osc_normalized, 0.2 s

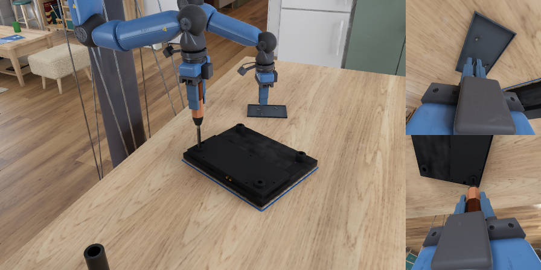R 387 -148 202, 1 1 -100, 18 -98 0, 31. L 397 254 41, 1 0 -100, 63 -77 0, 9. Base. Camera 923 -855 638, -51 69 -52, 82 58 -4

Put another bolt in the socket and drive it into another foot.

[0.001, 0.002, 0.005, 0.000, 0.000, 0.000, 1.00, 0.000, 0.000, 0.000, 0.000, 0.000, 0.000, 0.80, 0.000, 0.000, 0.000]
